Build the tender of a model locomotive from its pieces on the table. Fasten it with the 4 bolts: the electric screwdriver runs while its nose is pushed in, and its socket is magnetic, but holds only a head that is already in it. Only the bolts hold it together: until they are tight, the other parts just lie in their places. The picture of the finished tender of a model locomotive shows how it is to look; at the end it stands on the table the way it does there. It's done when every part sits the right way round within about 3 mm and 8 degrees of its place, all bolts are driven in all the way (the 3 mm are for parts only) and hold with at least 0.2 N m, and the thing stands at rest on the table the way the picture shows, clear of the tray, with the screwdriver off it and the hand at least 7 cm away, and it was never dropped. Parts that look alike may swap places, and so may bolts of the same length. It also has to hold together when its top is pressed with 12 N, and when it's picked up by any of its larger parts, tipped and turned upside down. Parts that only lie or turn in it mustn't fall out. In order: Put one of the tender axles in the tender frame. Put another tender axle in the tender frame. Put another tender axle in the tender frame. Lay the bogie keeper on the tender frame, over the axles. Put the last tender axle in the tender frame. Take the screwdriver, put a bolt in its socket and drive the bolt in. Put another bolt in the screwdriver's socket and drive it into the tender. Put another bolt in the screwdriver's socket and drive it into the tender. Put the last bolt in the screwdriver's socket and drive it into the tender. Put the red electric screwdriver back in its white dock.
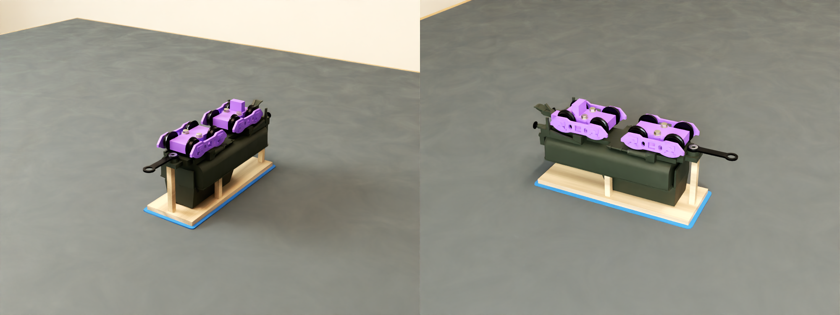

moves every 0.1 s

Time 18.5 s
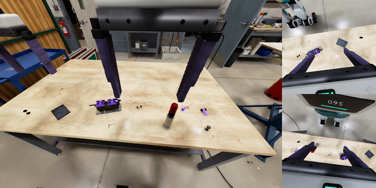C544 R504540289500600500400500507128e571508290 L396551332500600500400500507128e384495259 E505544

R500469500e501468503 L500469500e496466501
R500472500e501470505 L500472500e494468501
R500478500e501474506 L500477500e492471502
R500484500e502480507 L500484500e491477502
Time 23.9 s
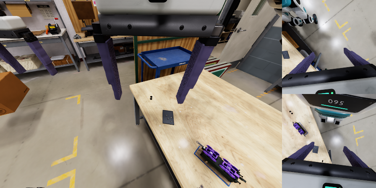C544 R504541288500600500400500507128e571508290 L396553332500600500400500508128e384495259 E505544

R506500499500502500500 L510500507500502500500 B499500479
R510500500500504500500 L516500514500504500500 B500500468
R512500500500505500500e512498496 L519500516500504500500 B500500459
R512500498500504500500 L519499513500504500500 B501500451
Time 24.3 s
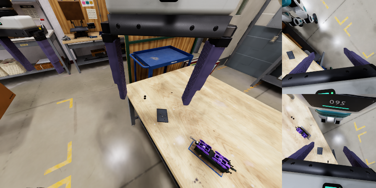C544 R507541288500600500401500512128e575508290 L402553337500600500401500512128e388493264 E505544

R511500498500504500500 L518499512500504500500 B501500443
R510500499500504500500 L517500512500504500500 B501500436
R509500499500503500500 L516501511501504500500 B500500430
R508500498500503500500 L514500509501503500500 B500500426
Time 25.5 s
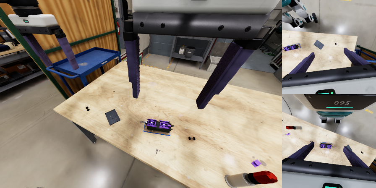C544 R514541287499600500402499520128e583508287 L413552345500600500402500521128e397492275 E505544

R494500501500498500500 L489500493501498500500 B500500443
R492500501501497500500 L487500491501497500500 B500500451
R491500501500496500500 L485500490500496500500 B500500460
R490500501500496500500 L483500489500496500500 B500500469
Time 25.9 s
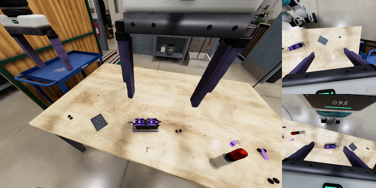C544 R511541288499600500401499517128e579508289 L408552342500600500401499517128e392492269 E505544

R489500502500496499500 L482501487500496500500 B500500479
R488500501500496499500 L481500486500496499500 B500500489
R488500501500496500500 L480500485500496500500
R490500501500496501500 L483500487500496500500
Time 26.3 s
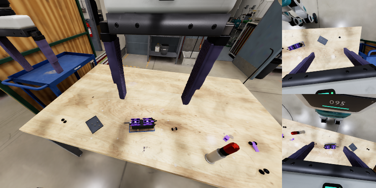C544 R506541288500600500400500510128e573508291 L399552335500600501401500510128e386494261 E505544

R493500501 L489500491
R497500501501499500500 L495500495499499500500
L498500498
R500500500
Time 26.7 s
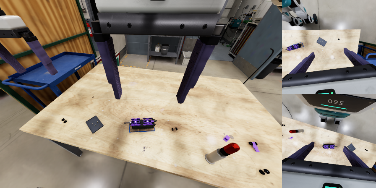C544 R504541289500600500400500507128e571508291 L396552332500600500400500508128e384495259 E505544

hold
R499500500 L500500500
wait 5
E498504
E489520
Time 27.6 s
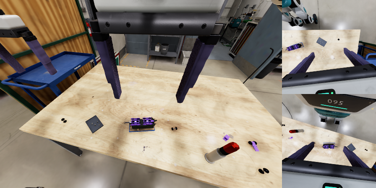C544 R504541289500600500400500507128e571508291 L395552332500600500400500507128e384495259 E505544

E477541
E471552
E476542
hold
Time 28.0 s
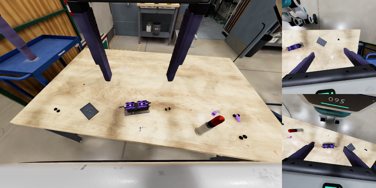C552 R499539291499600501400499498128e566506299 L387549324500600500400500499128e382492250 E500552

hold
hold
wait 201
R499493497498503498500
R499494496497504500500
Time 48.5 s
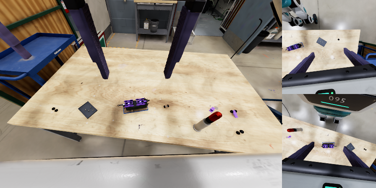C554 R497540291497600501400497496128e566506301 L385549322500600500400500497128e381492248 E498554

R499495496495506501500
R499495496494507502500
R498496497492508503500
R497497496490510505500e509503500
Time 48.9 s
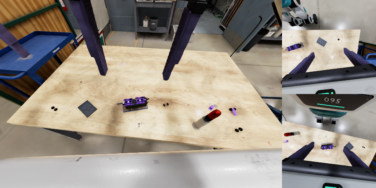C555 R496539291491600496400492503128e567507302 L384548321500600500400500496128e381491247 E498555

R497500497490512506500
R497502498490513507500
R497502498489514509500
R496501498488515510500e523514500
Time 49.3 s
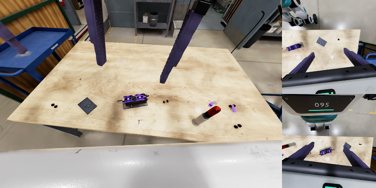C556 R495539290479596484405483524128e574511303 L384548321500600500400500496128e381491247 E498556

R496500499487517510500
R496499499485519510500
R496497500483520510500e527518496
R496495502481522511500
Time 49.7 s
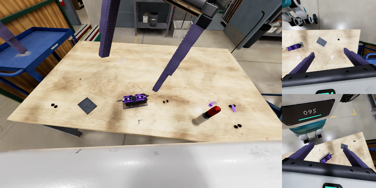C556 R493538289459587472419478554128e585518302 L384548321500600500400500496128e381491247 E498556

R497493503479523511500
R498491505477524511500e532520489
R499489508475525511500
R502488511473526511500
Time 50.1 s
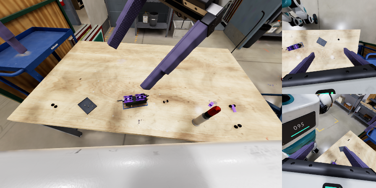C556 R492534292434567466448492585128e599527297 L384548321500600500400500496128e381491247 E498556

R504486516471527511500
R507485520469528511500
R510486523467528511500
R514486528465528512500
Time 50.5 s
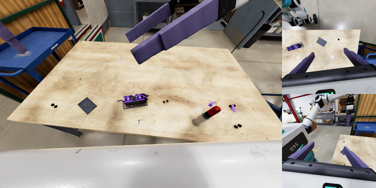C556 R495528300412539473485531594128e613536287 L384548321500600500400500496128e381491247 E498556

R519487533463529513500
R524489537462529513500
R530492539461529514500
R537497542460529516500
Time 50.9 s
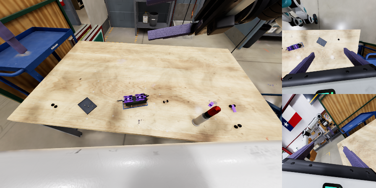C556 R505523316401513501510578562128e627541271 L384548321500600500400500496128e381491247 E498556

R544502544460530517500
R551506545460531518500
R558512543460531520500
R565517540462532522500
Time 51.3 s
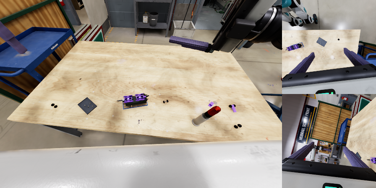C556 R527526335410499543500600501128e636538250 L384548321500600500400500496128e381491247 E498556

R573522535464534523500
R580525529465536525500
R588527523467538527500
R594527516469541530500e495460460
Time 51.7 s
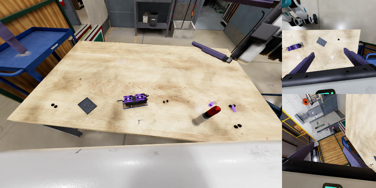C556 R561537349444506583452579462128e638528229 L384548321500600500400500496128e381491247 E498556

R594525508473543531500
R583522501478540529500e489458482
R567520497481536525500
R550519494483531522500e489466504
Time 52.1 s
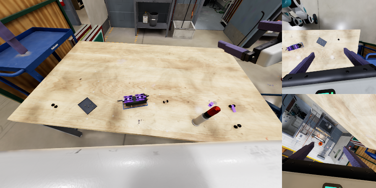C556 R594546351488522597411541480128e634511220 L384548321500600500400500496128e381491247 E498556

R537522490484528520500e490471509
R527524487485526518500e490474513
R518527483484525516500
R509529478482523514500e490479520
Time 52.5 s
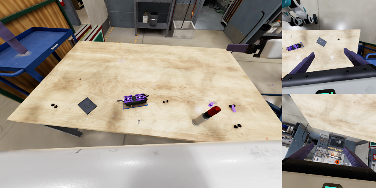C556 R610557345521549585402510518128e630500225 L384548321500600500400500496128e381491247 E498556

R500530475481521512500
R491528474480516509500
R482523478480509506500e494491525
R475514486482500504500e499502523
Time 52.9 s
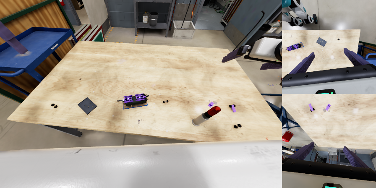C556 R607568335531574560408506540128e626494235 L384548321500600500400500496128e381491247 E498556

R470504495485491502500e505511520
R470493504489483501500e509518516
R473485512494478500500e511523511
R479480515498476499500e512526506
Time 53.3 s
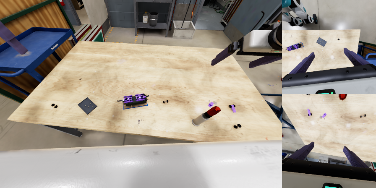C556 R596568334520584551403510522128e629501243 L384548321500600500400500496128e381491247 E498556

R485476515500476499500e511528503
R490474513502477499500e510527501
R495474511504478498500e510527499
R499474509505480498500e509526498
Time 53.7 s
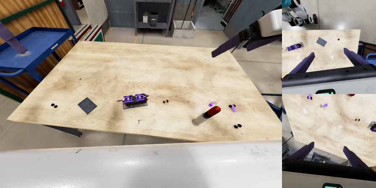C556 R589556341501583556402513483128e634512243 L384548321500600500400500496128e381491247 E498556

R505474507505482498500e507525497
R510474505506483498500
R517476503507485497500e506525494
R525477501507488497500
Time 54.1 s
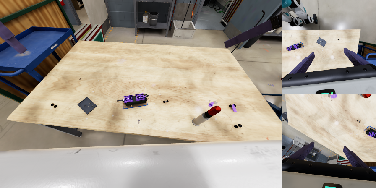C556 R594544343488578562410518460128e637522241 L384548321500600500400500496128e381491247 E498556

R534481498506491498500
R543484495505494498500
R553491491504497498500
R561498485502500499500e501525489
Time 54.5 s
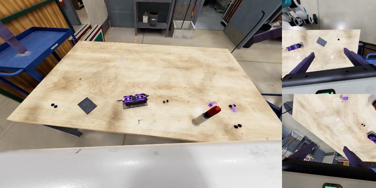C556 R612537341483573566415523452128e638533238 L384548321500600500400500496128e381491247 E498556

R565506480500503500500 Le500499500
R564514475497505501500e500520487
R558519473496505502500
R551520471495505503500
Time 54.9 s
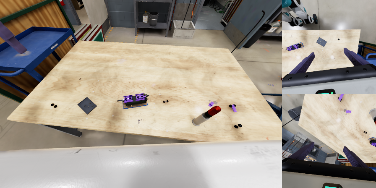C556 R639542331484574565413520455128e638543232 L384547321500600500400500496128e381491247 E498556

R544522470495505504500e498514489
R538523470495505504500
R532523470495504504500
R526522472496503504500
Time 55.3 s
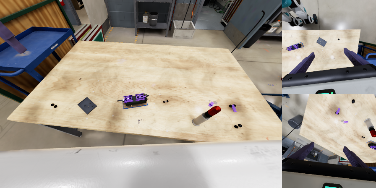C556 R654550319482576562410512459128e637549228 L384547321500600500400500496128e381491247 E498556

R522521474496503504500
R517519477496503504500e498506492
R513516480497502503500
R510514483498501503500
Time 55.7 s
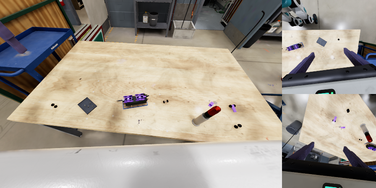C556 R664560307479578559407504462128e636553225 L384548321500600500400500496128e381491247 E498556

R508512486498501503500
R506508490
R503505493499500501500
hold
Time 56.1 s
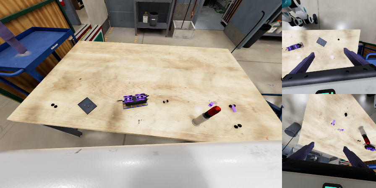C556 R667564303477578558407500463128e636555224 L384548321500600500400500496128e381491247 E498556

hold
R501500500
hold
R500500500
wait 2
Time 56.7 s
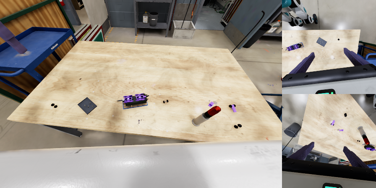C556 R667564302477579557407500463128e636555224 L384548321500600500400500496128e381491247 E498556

hold
L499500499
L497501497500498499500
L495501494500496498500
L493502491501495497500
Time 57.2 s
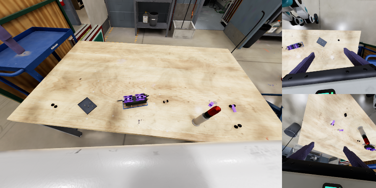C556 R667564302477579557407500463128e636555224 L382548320502600500400502492128e380491246 E498556

L491503488501494495500e491505486
L489505486500492494500
L489507484500491493500e489510482
L491510482500490492500
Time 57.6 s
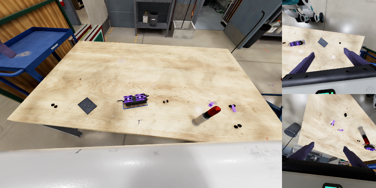C556 R667564302477579557407500463128e636555224 L378551313511599502403512480128e375495239 E498556

L493511481500490490500e486517479
L496515481500490488500e486520479
L500518482500490486500
L506520484499490485500e487529481
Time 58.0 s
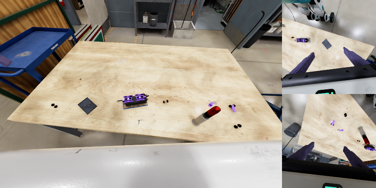C556 R667564302477579557407500463128e636555224 L377557306527596506410527467128e369505229 E498556

L512522486498491484500
L520523489497493482500e489535489
L527523493497496481500
L533522497497498481500
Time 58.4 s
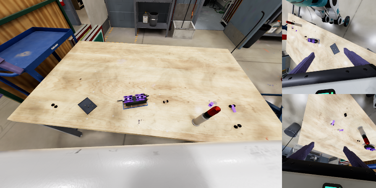C556 R667564302477579557407500463128e636555224 L387568301554584507426551457128e364521224 E498556

L538520500498500481500e495540503
L542517503498503481500e498540509
L544514507499506482500e500539516
L544512511501508484500e503533521
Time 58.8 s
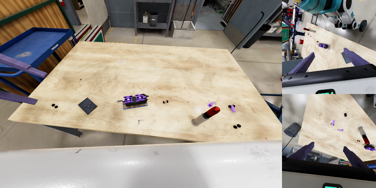C556 R667565302477579557407500463128e636555224 L406576304575566502440569459128e363539227 E498556

L543510514503510486500e504528524
L541508515504511488500e506522527
L539506515505511489500e507517528
L538506515506511491500e508510529
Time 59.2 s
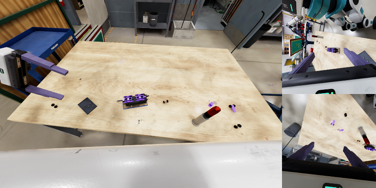C556 R667564302477579557407500463128e636554224 L423578310585552492448581474128e366548239 E498556

L538505514507512493500e509507530
L538503513507512495500e510502531
L536503512506511496500e511497531
L533502511506511498500e512493530
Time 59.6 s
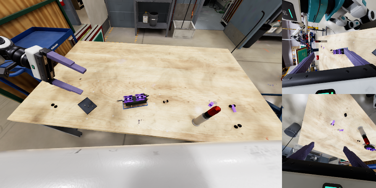C556 R667564302477579557407500463128e636555224 L439580316586547480451587491128e370550253 E498556

L531501509506511500500e512490529
L528501508506511501500e512488527
L525501507507510502500e512485525
L521501507507509503500e512483522
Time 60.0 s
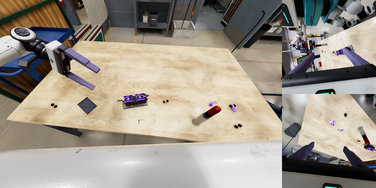C556 R667564302477579557407500463128e636555224 L451580320581551471449586508128e375544266 E498556

L517501506506508504500e512482520
L514501506505507504500e512481518
L511501506505507504500e511481515
L508501506505506505500e510482513
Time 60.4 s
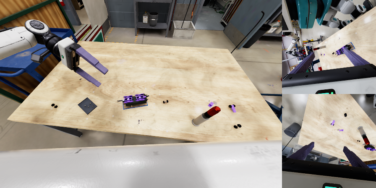C556 R667565302477579557407500463128e636555224 L457581322574558466445581520128e381537274 E498556

L506501505505505505500e509483510
Re500500500 L504500505504504504500
L502502504503503504500e507487506
L501500504503502504500
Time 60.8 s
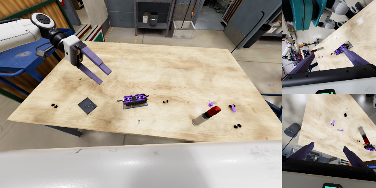C556 R667565302477579557407500463128e636555224 L458582324569564466442577527128e384531278 E498556

L500498503503502503500e504487503
L500501501
L500500502501501501500
hold
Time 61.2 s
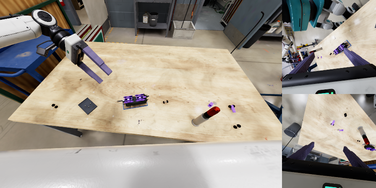C556 R667565302477579557407500463128e636555224 L458582325566567466440574531128e386529279 E498556

hold
hold
hold
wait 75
R499504499500501500460 L503502500500500500460
